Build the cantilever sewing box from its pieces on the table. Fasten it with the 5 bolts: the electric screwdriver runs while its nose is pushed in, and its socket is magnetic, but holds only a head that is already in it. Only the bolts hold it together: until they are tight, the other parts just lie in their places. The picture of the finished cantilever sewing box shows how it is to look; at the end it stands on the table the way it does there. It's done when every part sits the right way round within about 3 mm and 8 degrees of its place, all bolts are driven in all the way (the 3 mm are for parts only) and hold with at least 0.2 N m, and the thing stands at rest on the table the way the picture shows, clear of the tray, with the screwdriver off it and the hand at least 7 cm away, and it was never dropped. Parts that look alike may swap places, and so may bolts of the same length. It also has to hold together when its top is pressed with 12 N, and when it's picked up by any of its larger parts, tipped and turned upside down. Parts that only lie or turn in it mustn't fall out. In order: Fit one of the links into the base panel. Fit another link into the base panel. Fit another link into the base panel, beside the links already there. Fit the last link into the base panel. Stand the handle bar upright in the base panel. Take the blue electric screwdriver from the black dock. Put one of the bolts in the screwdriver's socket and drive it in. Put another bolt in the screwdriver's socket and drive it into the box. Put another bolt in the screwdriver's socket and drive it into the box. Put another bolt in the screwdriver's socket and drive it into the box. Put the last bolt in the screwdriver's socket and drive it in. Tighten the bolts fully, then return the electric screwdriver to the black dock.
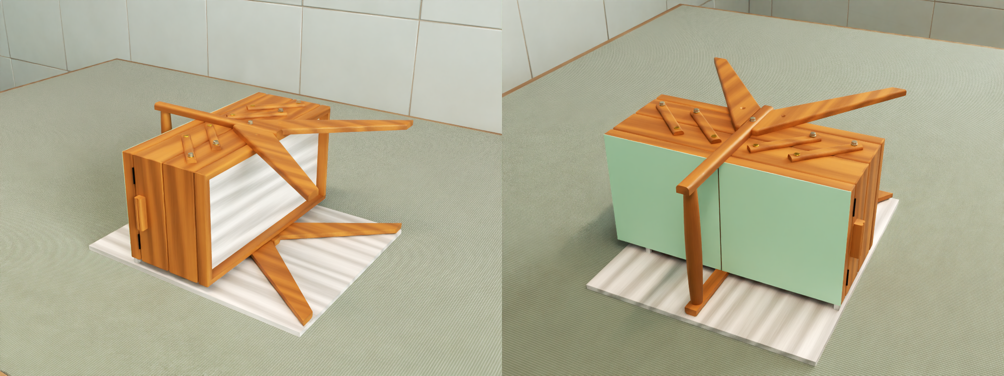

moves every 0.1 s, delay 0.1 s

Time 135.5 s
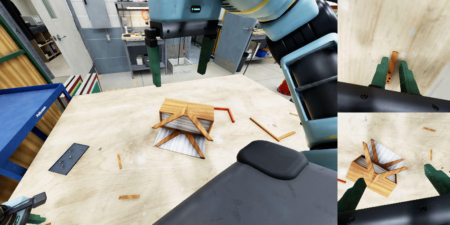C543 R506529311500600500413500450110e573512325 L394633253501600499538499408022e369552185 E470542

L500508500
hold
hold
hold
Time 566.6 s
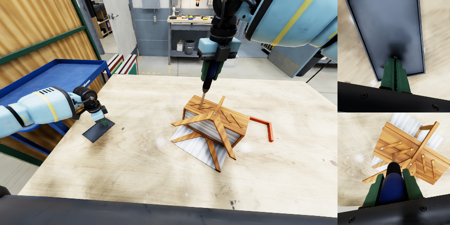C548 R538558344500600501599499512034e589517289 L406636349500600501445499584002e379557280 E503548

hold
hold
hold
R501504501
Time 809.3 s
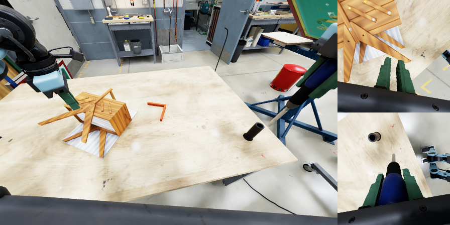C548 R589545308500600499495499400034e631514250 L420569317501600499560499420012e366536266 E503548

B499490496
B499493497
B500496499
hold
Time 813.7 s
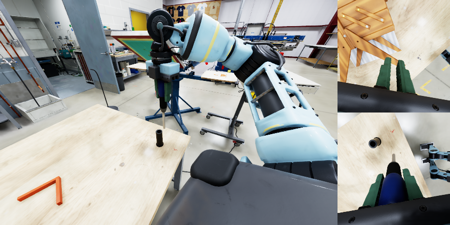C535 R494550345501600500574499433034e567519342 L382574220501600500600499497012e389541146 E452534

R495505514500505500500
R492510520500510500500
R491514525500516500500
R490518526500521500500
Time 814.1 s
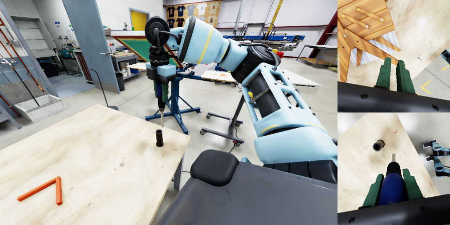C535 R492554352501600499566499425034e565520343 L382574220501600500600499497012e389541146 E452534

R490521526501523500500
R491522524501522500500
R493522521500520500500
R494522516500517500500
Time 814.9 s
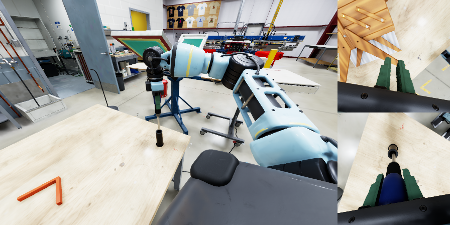C535 R486572368501600499522499403034e559525346 L382574220501600500600499497012e389541146 E452534

hold
R500499500
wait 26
R500502500
R499509501
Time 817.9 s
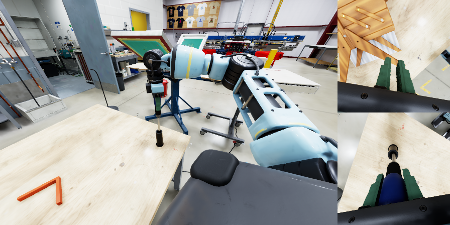C535 R486574368501600499523499403034e559525346 L382574220501600500600499497012e389541146 E452534

R498517502
R499525502
R500531501
R499532501
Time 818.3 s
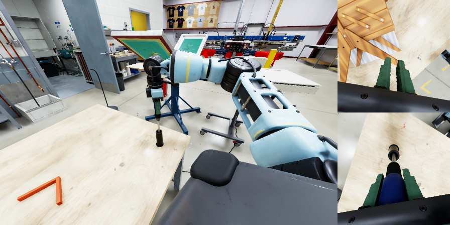C535 R485581368501600499523499403034e558528347 L382574220501600500600499497012e389541146 E452534

R499529500
R499524499
R499519499
R500514499
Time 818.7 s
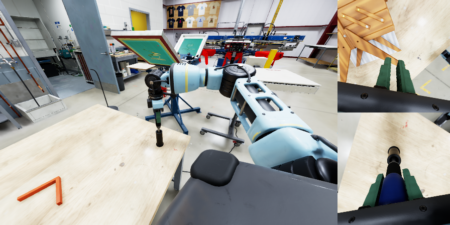C535 R485595368501600499523499403034e558534348 L382574220501600500600499497012e389541146 E452534

R501509500
R501503500
hold
R500499500
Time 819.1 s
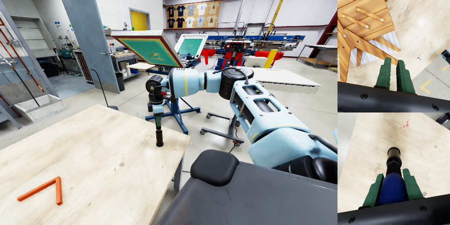C535 R485599368501600499523499403034e558535348 L382574220501600500600499497012e389541146 E452534

hold
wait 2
R500500500
R500502500
R500503500
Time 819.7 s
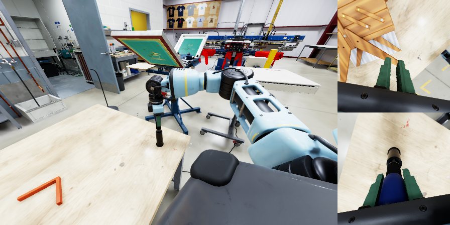C535 R485599369501600499523499403034e558535348 L382574220501600500600499497012e389541146 E452534

R501503499e500497500
R500502499 Le500500500
R499502500
R501505499
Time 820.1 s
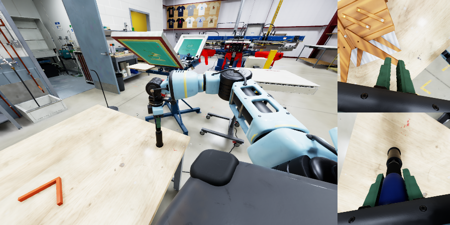C535 R485602369501600499523499403034e558536348 L382575220501600500600499497012e389541146 E452534

R499500500
R500501500
hold
R500501500
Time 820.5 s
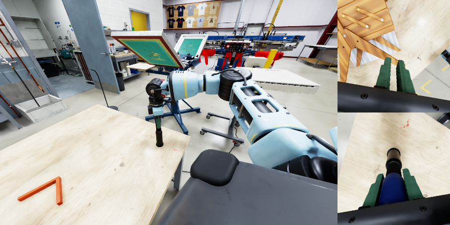C535 R485603368501600499523499403034e558537348 L382574220501600500600499497012e389541146 E452534

R500501500
R500502500
R500499500
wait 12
R499500500500500500524
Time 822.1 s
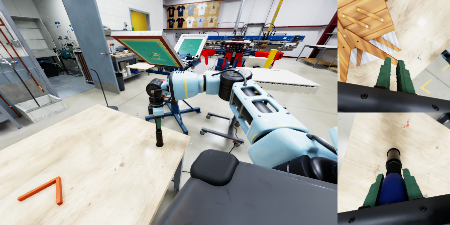C535 R485603368501600499523499403034e558537348 L382574220501600500600499497012e389541146 E452534

hold
R500500500501500500500
hold
hold
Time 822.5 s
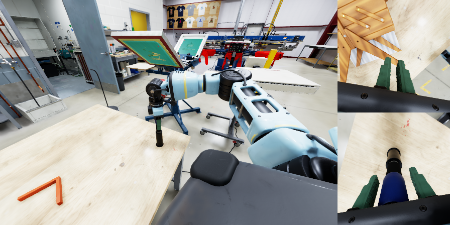C535 R485603368501600500523499403058e558537348 L382574220501600500600499497012e389541146 E452534

R500493500
R500483500
R500472500
R500464500
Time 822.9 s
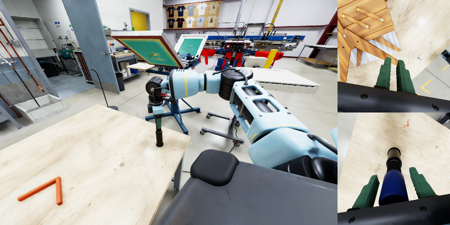C535 R485599368501600500523500403058e558535348 L382574220501600500600499497012e389541146 E452534

R501461501
R501460501
R501464501
R500470501
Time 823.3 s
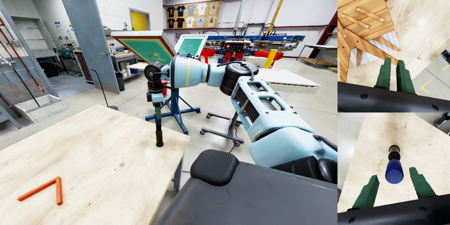C535 R485583369501600500523500403058e559530347 L382574220501600500600499497012e389541146 E452534

R500479500e498489497
R500485500
R500492500
hold
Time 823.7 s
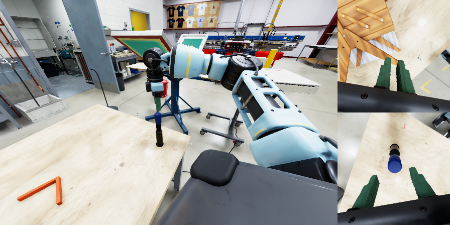C535 R486572369501600500523500403058e558525346 L382574220501600500600499497012e389541146 E452534

R500500500
hold
hold
hold
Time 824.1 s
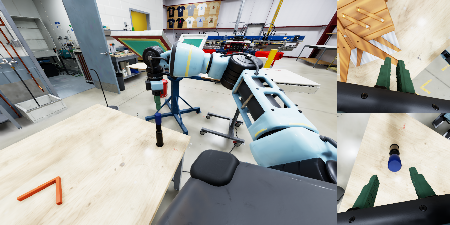C535 R485571369501600500523500403058e558525346 L382574220501600500600499497012e389541146 E452534

hold
hold
hold
hold
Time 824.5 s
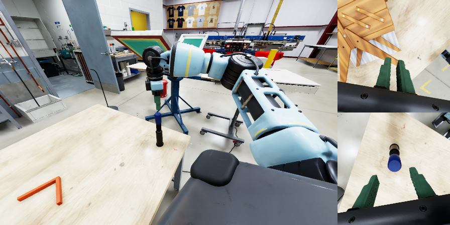C535 R485571369501600500523500403058e558525346 L382574220501600500600499497012e389541146 E452534

done
